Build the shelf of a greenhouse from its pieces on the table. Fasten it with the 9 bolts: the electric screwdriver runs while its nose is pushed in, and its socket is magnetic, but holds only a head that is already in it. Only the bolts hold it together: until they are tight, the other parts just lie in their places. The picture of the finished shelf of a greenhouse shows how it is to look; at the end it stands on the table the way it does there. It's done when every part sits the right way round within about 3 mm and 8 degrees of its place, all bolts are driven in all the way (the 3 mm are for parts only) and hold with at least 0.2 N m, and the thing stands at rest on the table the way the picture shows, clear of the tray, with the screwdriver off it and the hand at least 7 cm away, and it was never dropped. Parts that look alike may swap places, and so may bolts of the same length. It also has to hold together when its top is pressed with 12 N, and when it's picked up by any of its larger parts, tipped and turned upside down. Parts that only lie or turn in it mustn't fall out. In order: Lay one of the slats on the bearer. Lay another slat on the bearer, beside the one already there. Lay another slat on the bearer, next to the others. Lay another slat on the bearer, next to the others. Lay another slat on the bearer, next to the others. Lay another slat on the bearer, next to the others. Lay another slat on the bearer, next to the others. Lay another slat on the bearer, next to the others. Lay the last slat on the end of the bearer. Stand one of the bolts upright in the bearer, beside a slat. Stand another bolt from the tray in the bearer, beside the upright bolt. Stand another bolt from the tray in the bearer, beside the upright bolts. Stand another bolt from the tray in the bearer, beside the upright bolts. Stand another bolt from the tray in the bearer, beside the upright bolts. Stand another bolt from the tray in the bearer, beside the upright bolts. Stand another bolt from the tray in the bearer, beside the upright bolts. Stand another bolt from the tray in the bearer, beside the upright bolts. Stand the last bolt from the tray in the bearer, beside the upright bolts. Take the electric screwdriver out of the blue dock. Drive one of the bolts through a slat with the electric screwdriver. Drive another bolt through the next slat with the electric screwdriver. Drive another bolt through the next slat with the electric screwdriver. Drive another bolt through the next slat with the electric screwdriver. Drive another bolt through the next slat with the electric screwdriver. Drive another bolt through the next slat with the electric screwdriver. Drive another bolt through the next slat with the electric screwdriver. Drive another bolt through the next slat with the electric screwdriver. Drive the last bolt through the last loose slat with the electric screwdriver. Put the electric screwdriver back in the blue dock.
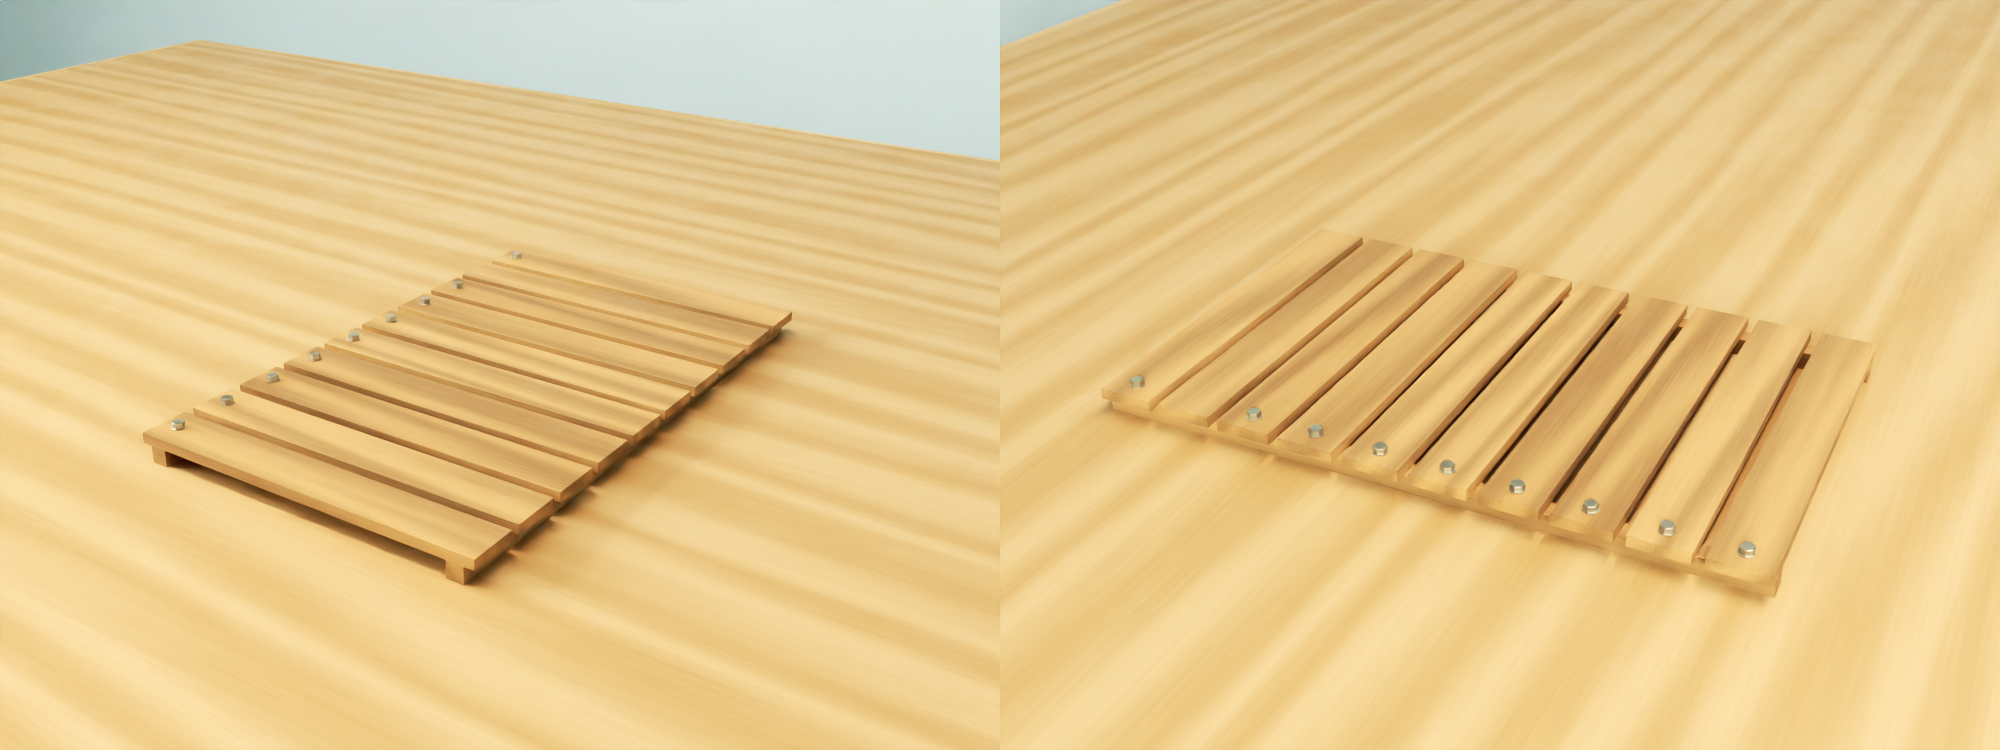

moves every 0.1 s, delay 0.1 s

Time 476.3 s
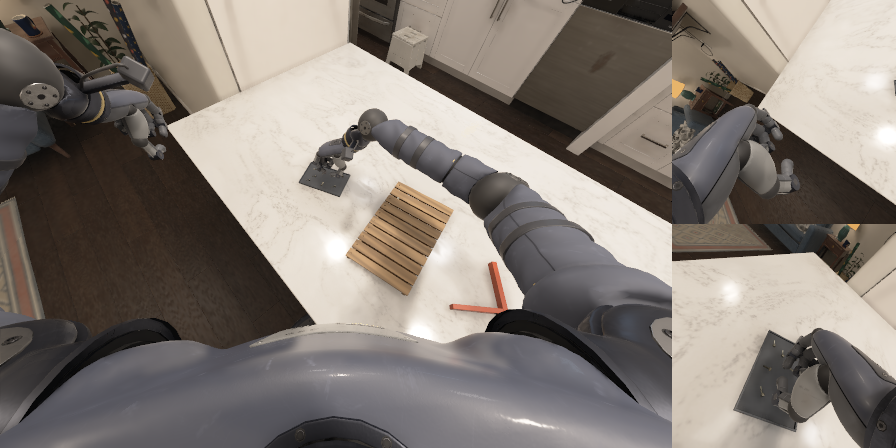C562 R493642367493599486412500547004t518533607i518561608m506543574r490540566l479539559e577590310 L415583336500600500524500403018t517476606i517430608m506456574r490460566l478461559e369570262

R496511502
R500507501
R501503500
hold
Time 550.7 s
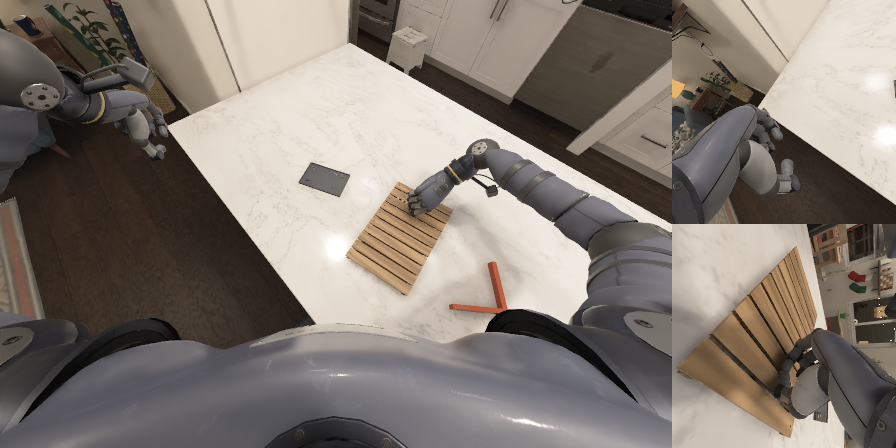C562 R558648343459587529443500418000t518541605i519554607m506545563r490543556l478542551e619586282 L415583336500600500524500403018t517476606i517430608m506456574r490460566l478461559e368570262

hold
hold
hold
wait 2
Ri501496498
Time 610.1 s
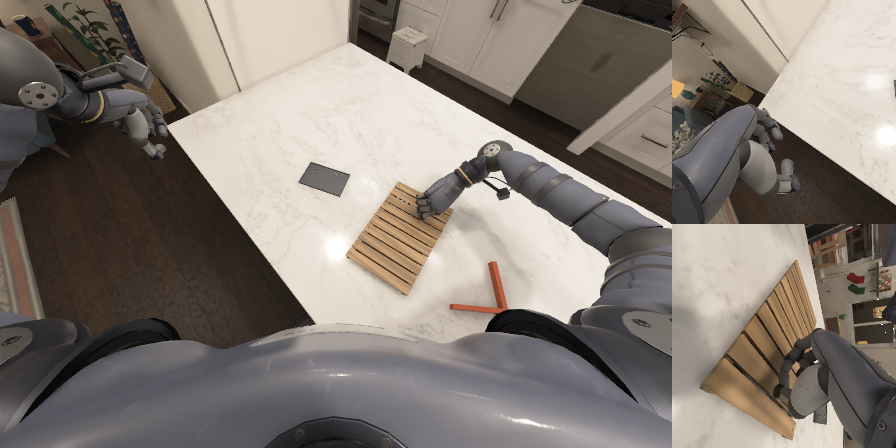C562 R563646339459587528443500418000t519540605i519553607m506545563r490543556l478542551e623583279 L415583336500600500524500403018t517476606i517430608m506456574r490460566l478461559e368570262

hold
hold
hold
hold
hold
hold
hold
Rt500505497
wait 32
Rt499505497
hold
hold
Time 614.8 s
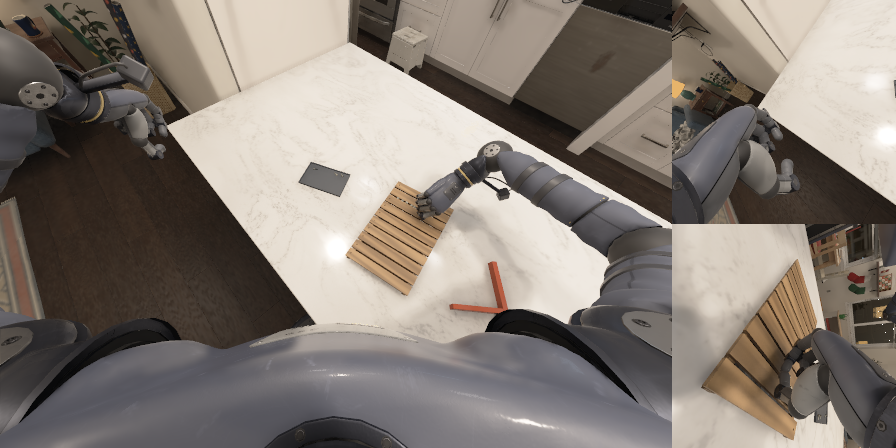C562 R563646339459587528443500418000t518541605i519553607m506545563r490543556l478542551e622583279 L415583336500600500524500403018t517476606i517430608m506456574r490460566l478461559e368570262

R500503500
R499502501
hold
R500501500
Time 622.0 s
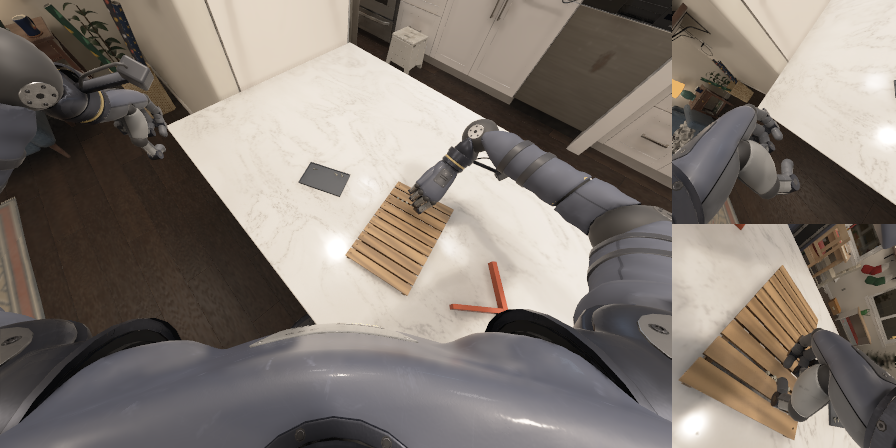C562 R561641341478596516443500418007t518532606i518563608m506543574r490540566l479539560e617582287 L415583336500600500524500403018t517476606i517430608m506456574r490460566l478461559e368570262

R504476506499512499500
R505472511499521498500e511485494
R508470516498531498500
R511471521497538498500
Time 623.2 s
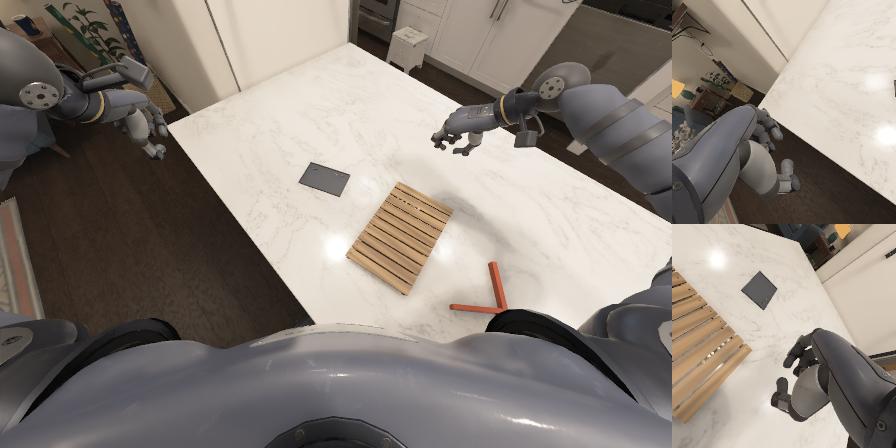C562 R573607359507599511412501548007t518532606i518563608m506543574r490540566l479539560e630565277 L415583336500600500524500403018t517476606i517430608m506456574r490460566l478461559e368570262

R509471482497542503500
R509470477497544504500
R508468476498545504500
R507469476499544505500
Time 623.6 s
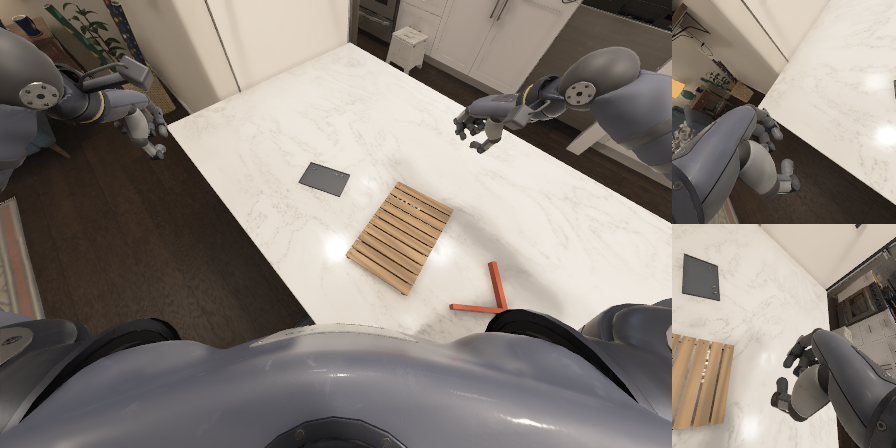C562 R577595351506600503457500590007t518532606i518563608m506543574r490540566l479539560e635558268 L415583336500600500524500403018t517476606i517430608m506456574r490460566l478461559e368570262

R506473479499539504500
R506480483499532503500
R504486488499522502500
R503491492499514502500
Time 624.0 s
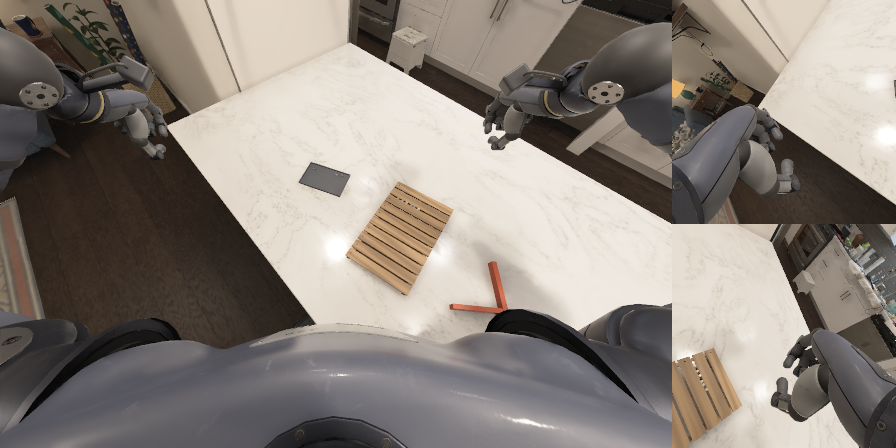C562 R580584343501600501509499600007t518532606i518563608m506543574r490540566l479539560e636555265 L415583336500600500524500403018t517476606i517430608m506456574r490460566l478461559e369570262

R501496496499507501500
hold
R500500500
hold
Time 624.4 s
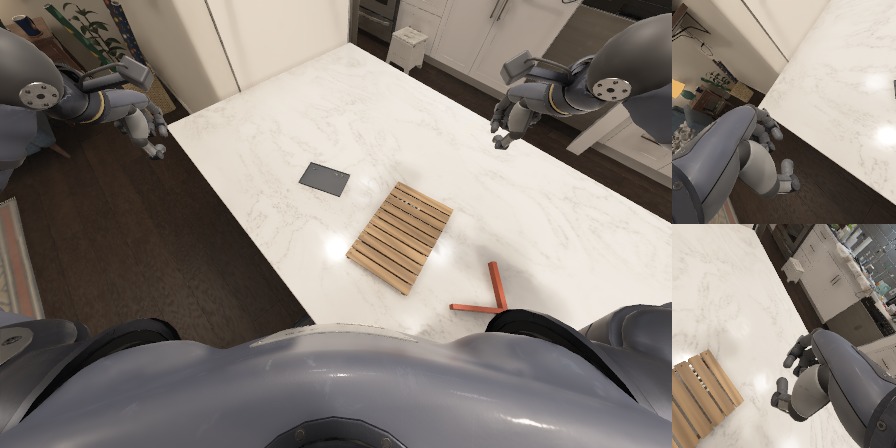C562 R580582342500600501517499598007t518532606i518563608m506543574r490540566l479539560e636555266 L415583336500600500524500403018t517476606i517430608m506456574r490460566l478461559e368570262

hold
R501500499500501500500 L501500500 B496500496
R506500496500502500500 L506500504500501500500 B485500482
R516499487500504500500 L516499510500504500500 B469501463
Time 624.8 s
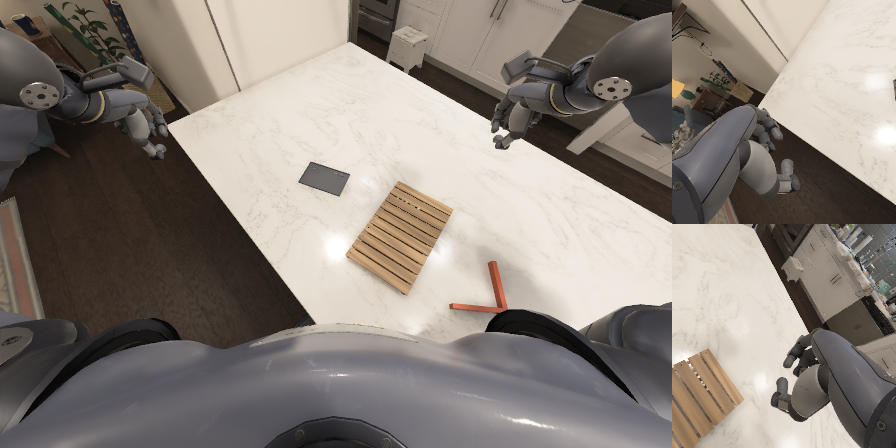C563 R581583341500600500518500598007t518532606i518563608m506543574r490540566l479539560e636555266 L415583336500600500524500403018t517476606i517430608m506456574r490460566l478461559e369570261

R528498476500506500500 L529497514501507500500 B457502445
R532498473501507501500 L534496513501507500500 B454503440
R520499483 L522497508500504501500 B462503449
R498500502500500500500 L498502502500500500500 B477502468
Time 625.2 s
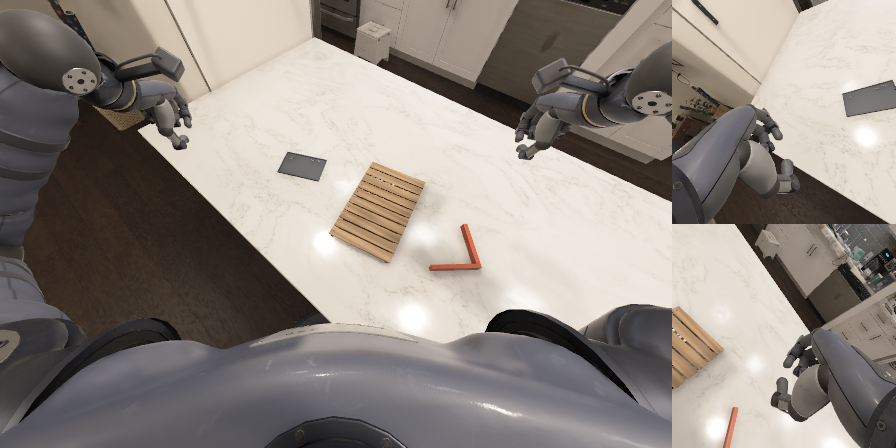C562 R591582334499600501527499596007t518532606i518563608m506543574r490540566l479539560e638550253 L426582344500600500515500401018t517476606i517430608m506456574r490460566l478461559e375576277

R477501519499496499500 L475505494500496499500 B492501485
R471502524499495499500 L470505491499495499500 B499501485
R485501512 L485502496 B501501470
R509500493500501500500 L510499503500502500500 B500501452
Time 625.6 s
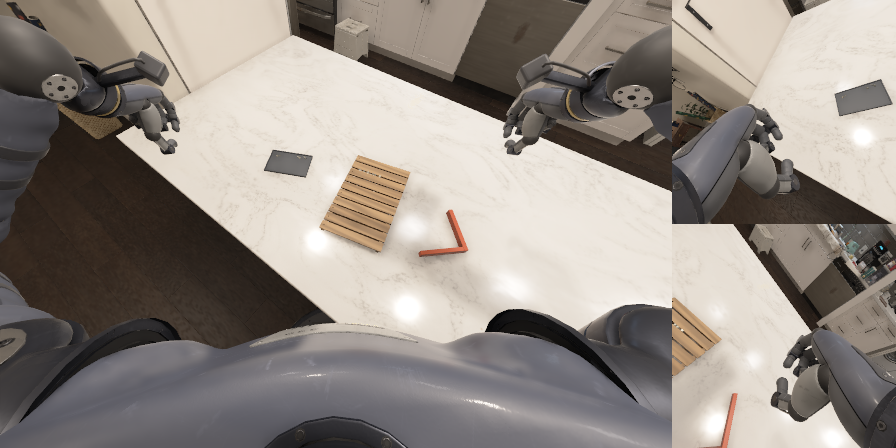C563 R585582338501600500522500598007t518532606i518563608m506543574r490540566l479539560e639553260 L419583339501600499520499402018t517476606i517430608m506456574r490460566l478461559e373573266

R526500481500505501500 L526496511501505501500 B500501440
R526501481500506501500 L527498514500505501500 B500501434
R516500488500504500500 L518500512500504500500 B500501433
R505499495 B500501438
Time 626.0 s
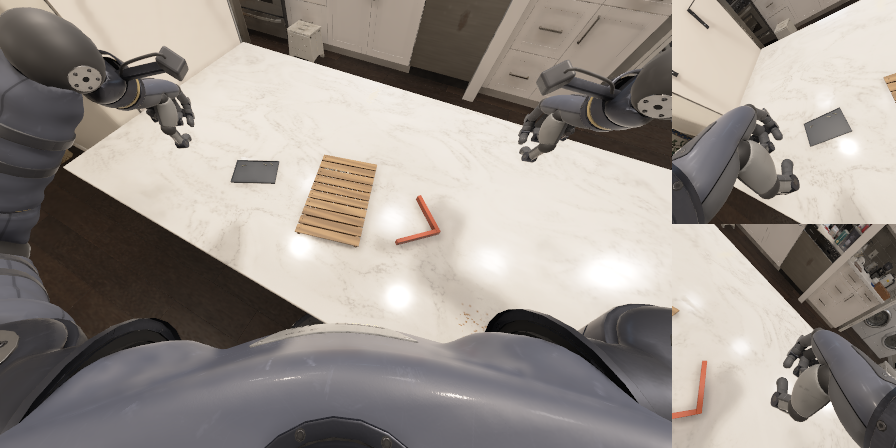C562 R592583333500600500528500596007t518532606i518563608m506543574r490540566l479539560e637550255 L427582344500600500514500401018t517476606i517430608m506456574r490460566l478461559e374575272

R496499501 L496500498500500500500 B500501449
R489499508500498500500 L488499492500497500500 B500501463
R480499515500495500500 L479500487500495500500 B500501480
R473500520500493500500e494509534 L472501483500494500500
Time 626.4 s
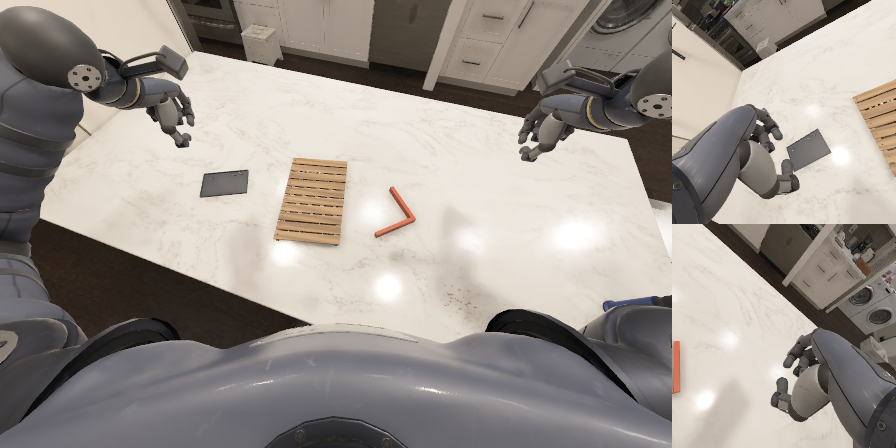C562 R588582336500600500525500597007t518532606i518563608m506543574r490540566l479539560e638552255 L423582342500600500517500401018t517476606i517430608m506456574r490460566l478461559e374575272

R472500519500494500500 L471501482500494500500
R479499513500495499500 L479501486500495500500
R490500506 L490500492500497500500
R498500503 L498499497
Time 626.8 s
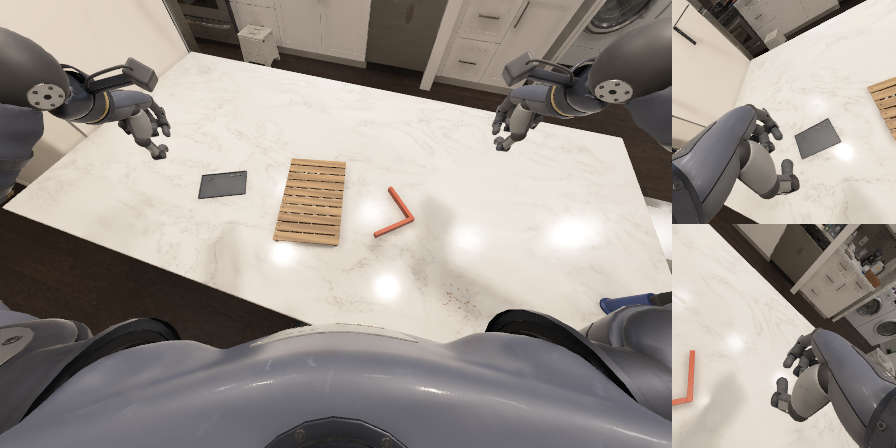C562 R581583341501600500518500598007t518532606i518563608m506543574r490540566l479539560e637554265 L415583336500600500524500403018t517476606i517430608m506456574r490460566l478461559e370571263

L500499499
hold
R499500500
hold
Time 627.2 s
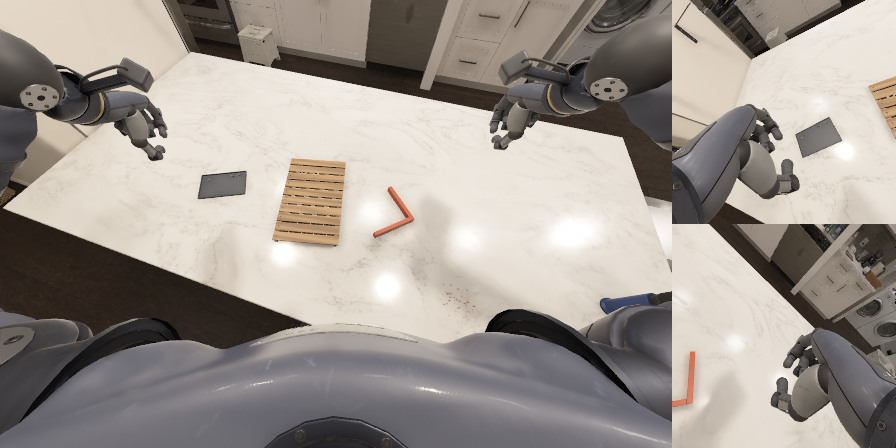C562 R580583342500600500518500598007t518532606i518563608m506543574r490540566l479539560e635555266 L415583336500600500524500403018t517476606i517430608m506456574r490460566l478461559e368571261

hold
B500500500
hold
hold
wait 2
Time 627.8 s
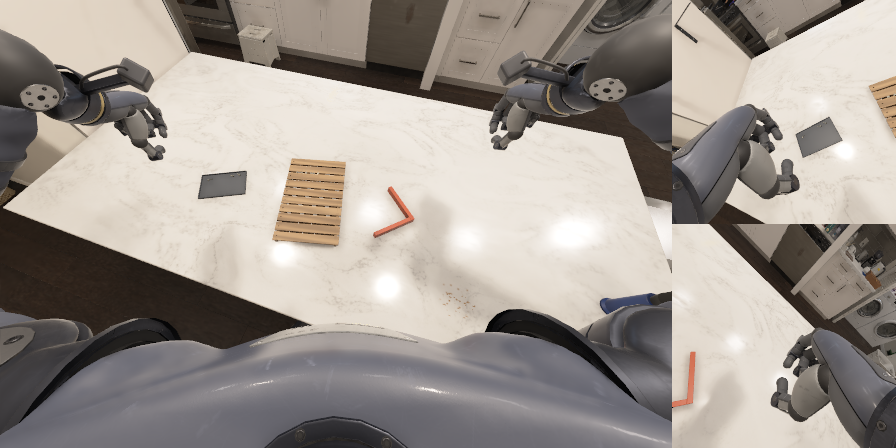C562 R580583342500600500518500598007t518532606i518563608m506543574r490540566l479539560e635555266 L415583336500600500524500403018t517476606i517430608m506456574r490460566l478461559e368571261

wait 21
L500501500
L498504502500499500500
L495510505500498499500t500496500i500504500
L492520510501496498500t500495500i500505500
L489529514501494497500
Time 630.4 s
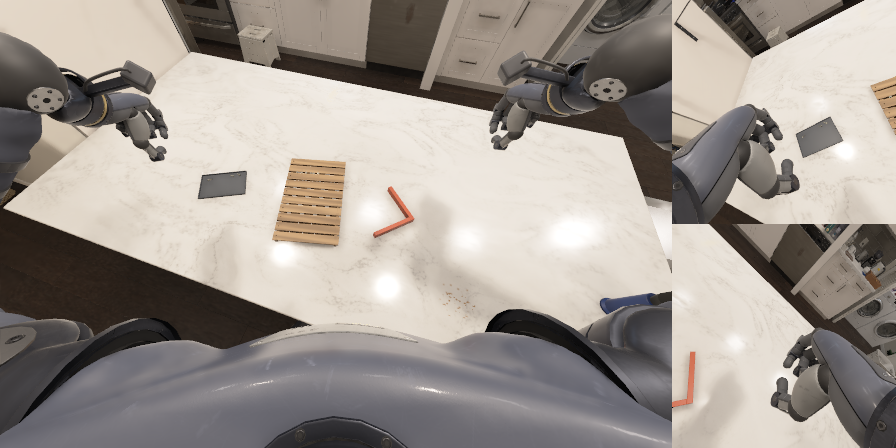C562 R580583342500600500518500598007t518532606i518563608m506543574r490540566l479539560e635555266 L414585337501600500525500403017t517475606i517431608m506456574r490460566l478461559e368571261

L486537518501492497500i501505500
L483543522501491497500t501498500i501505500
L483545524502491497500
L484545525502491496500t500497500
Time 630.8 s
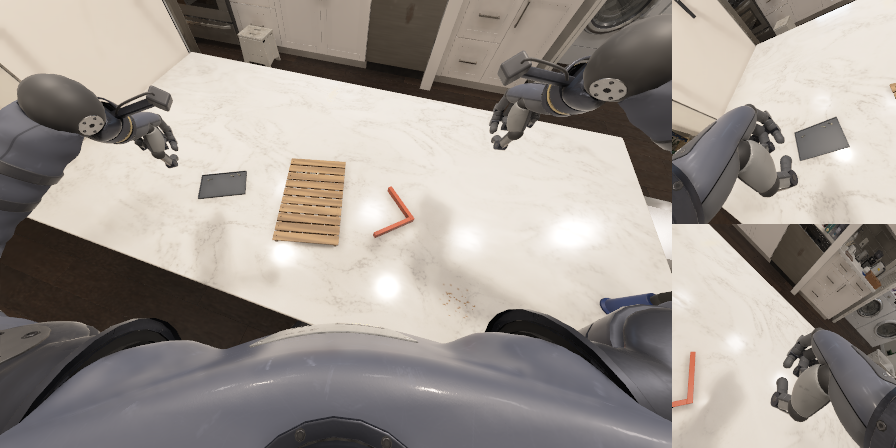C562 R580583342500600500518500598007t518532606i518563608m506543574r490540566l479539560e635555266 L408600344505600501535499406009t517471606i518438608m506456574r490460566l478461559e369576258

L483545525502491496500t500497500
L481546526503490497500t500500499i500502499
L481547525503490497500t500498498i500504498m500500498r500500497l501500498
L483546523503490497500t500497498i500505498m500500497
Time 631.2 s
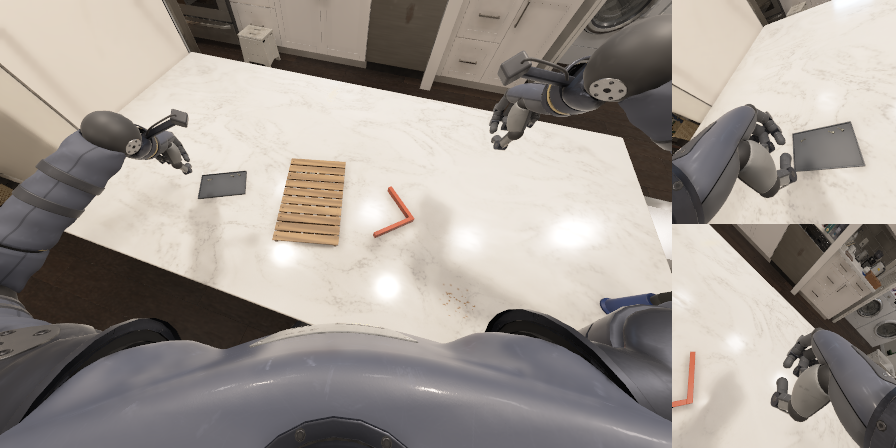C562 R580583342500600500518500598007t518532606i518563608m506543574r490540566l479539560e635555266 L400622357510599505549499413005t518468606i518440607m506456574r490460566l478461559e374587259

L485544520502492497500t500496499m500500497r500500497l501500497
L488541517502493498500t500500502i500497502m500500502r500500502l500500502
L491534512502495499500m500500502r500500502l500500502
L494526507502497499500m500500502r500500502
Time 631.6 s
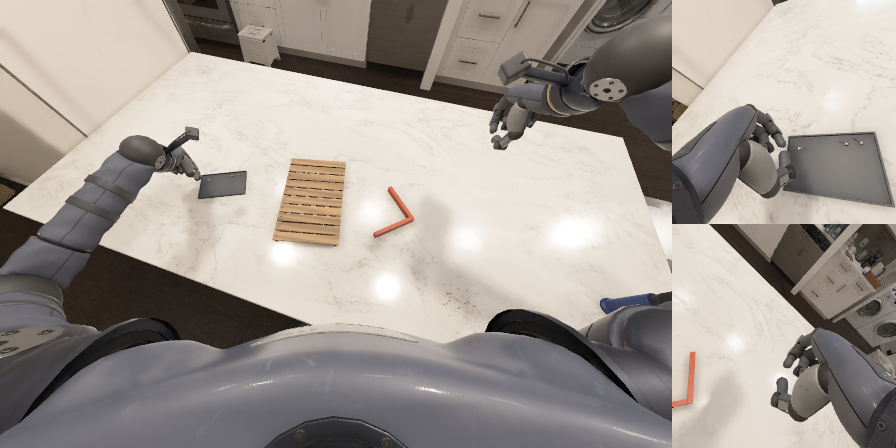C562 R580583342500600500518500598007t518532606i518563608m506543574r490540566l479539560e635555266 L394638364514599508558499418000t518465605i519443606m506456571r490460564l479461557e379593261

L497516503m500500501r500500501l500500501
L500509500
L500504500i499499500e499499500
L500501500500499500500
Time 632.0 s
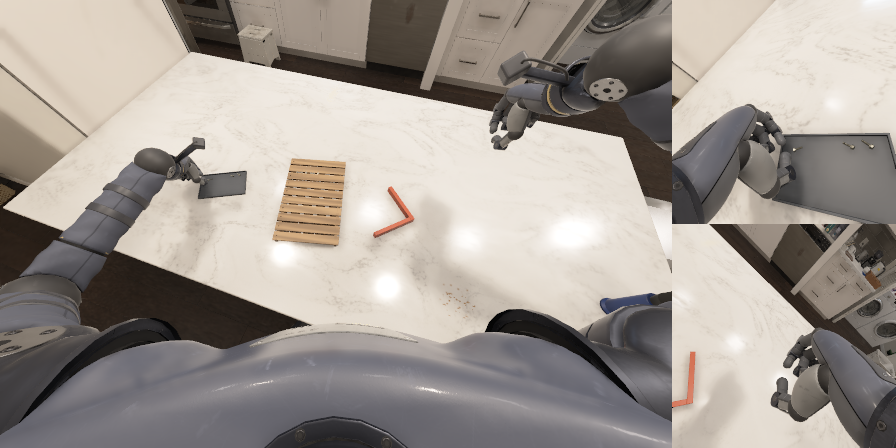C562 R580583342500600500518500598007t518532606i518563608m506543574r490540566l479539560e635555266 L393646366514598510560500420003t518466607i519440608m506456574r490460566l479461559e381596262

hold
hold
L500500500
hold
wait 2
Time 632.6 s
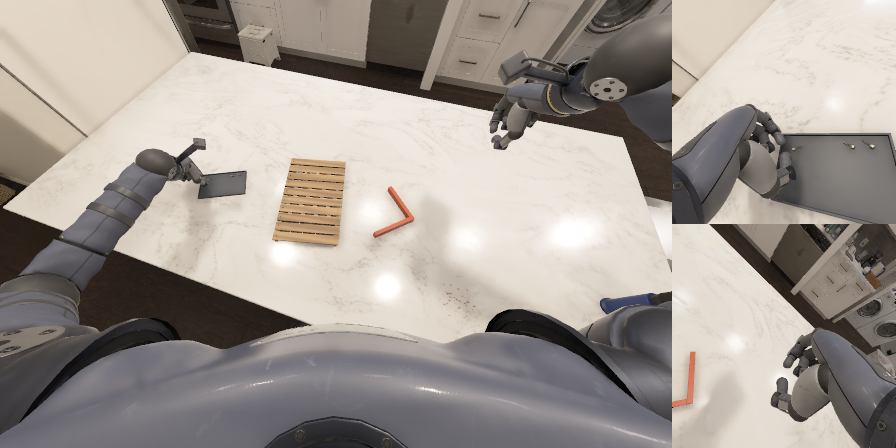C562 R580583342500600500518500598007t518532606i518563608m506543574r490540566l479539560e635555266 L393646366514598510560500420004t518466607i518439608m506456574r490460566l479461560e381596262

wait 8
L503503503500501500500
L506507505
L507511507
L506512506
L504509503500494500500
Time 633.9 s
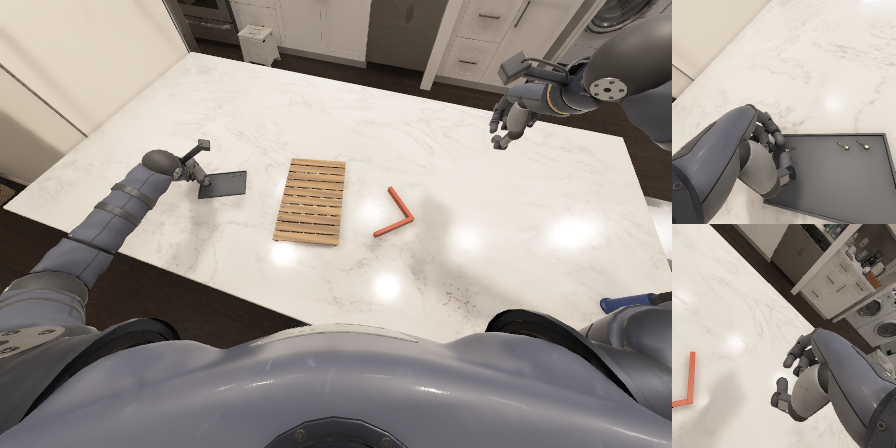C562 R580583342500600500518500598007t518532606i518563608m506543574r490540566l479539560e635555266 L394649368514598510560499420004t518466607i518439608m506456574r490460566l479461560e383598264

L503505499500486500500
L502502497500481500500
L502502497500478500500
L502502498500477500500
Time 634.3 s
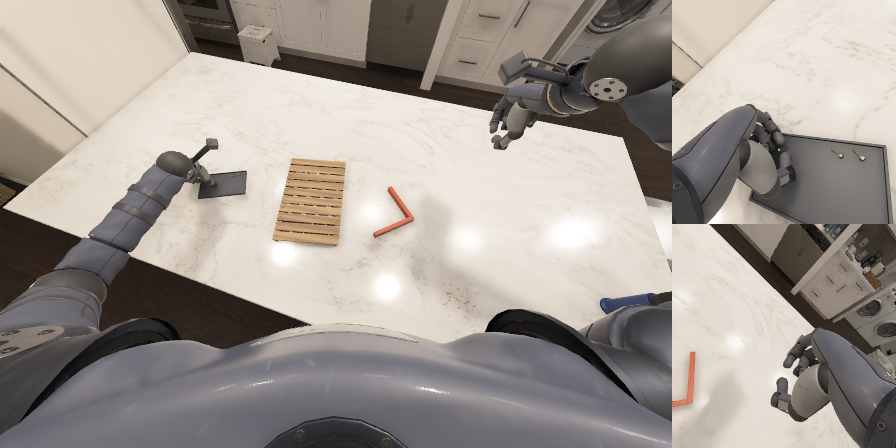C562 R580583342500600500518500598007t518532606i518563608m506543574r490540566l479539560e635555267 L396651368513598513572500431004t518466607i518439608m506456574r490460566l479461560e387602266

L503502498499478500500
L503501498499478500500i500501500
L503502498500477501500t500501500
L504503498500476501500e519505516
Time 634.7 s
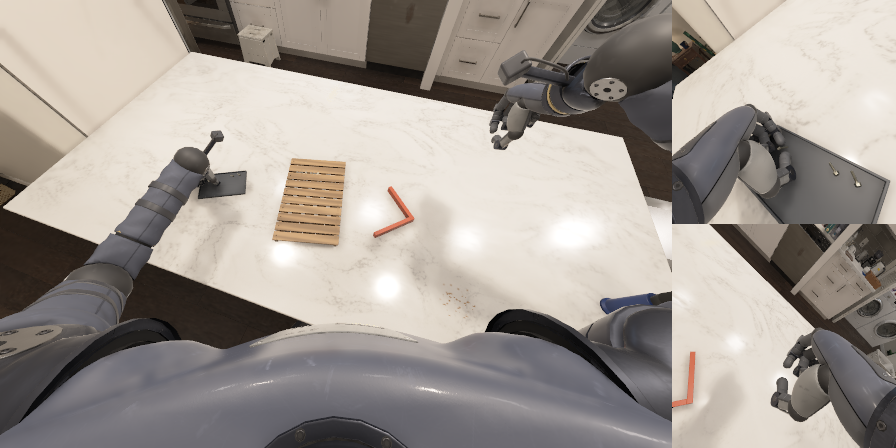C562 R580583342500600500518500598007t518532606i518563608m507543574r490540566l479539560e635555266 L397652367508598516591499458003t518466606i518439608m506456574r490460566l479461560e394606270

L504503499499477500500
L503504499499482500500
L502504499499488500500i500499500
L501504499499494500500
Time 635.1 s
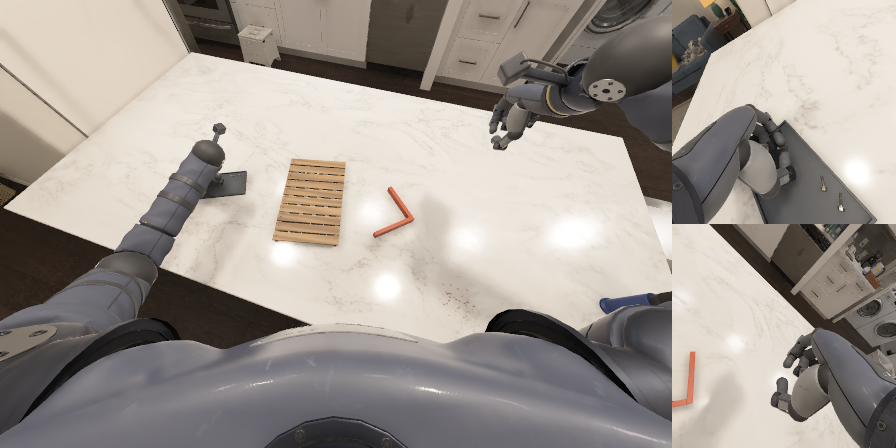C562 R580583342500600500518500598007t518532606i518563608m507543574r490540566l479539560e635555267 L397652367502598518599500488003t518466606i518440607m506456574r490460566l479461560e401608277

hold
Lt500502502
Li499499501
Lt500500501i500501501
Li500501500
Lt500497499i500503499m500500498r500500498l500500498
Lt501494498i501505498m500500497r500500497
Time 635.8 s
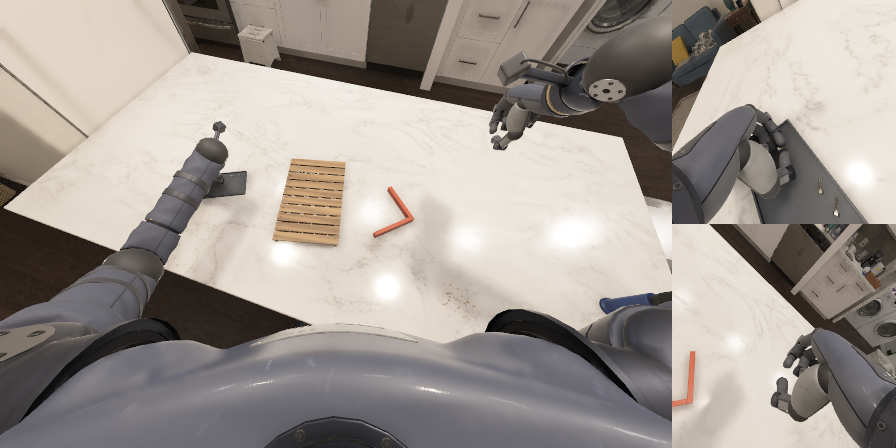C562 R580583342500600500518500598007t518532606i518563608m506543574r490540566l479539560e635555267 L398652367501598517600500493002t518466606i518440607m506456574r490460566l479461560e403608278

L500504500500500500500m500500497r500500497l501500497
Lm500500497r500500497
L500502499t500498500i500502500m500500497r500500497l501500497
Li500502500m500500497r500500497
